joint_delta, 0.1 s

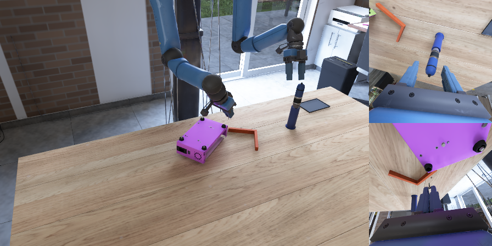R joints -8 13 85 34 -104 -97, 468 -38 888, -20 53 -83, -93 -36 -1, 6. L joints 21 -3 128 17 -101 -13, 462 289 1001, 46 -14 -88, 2 99 -14, 58. Torso joints 745. Base. Camera 1356 -606 1547, -77 31 -56, 37 93 0

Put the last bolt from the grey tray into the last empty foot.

R520497490494503476494 L490502500476526422500 B500500500
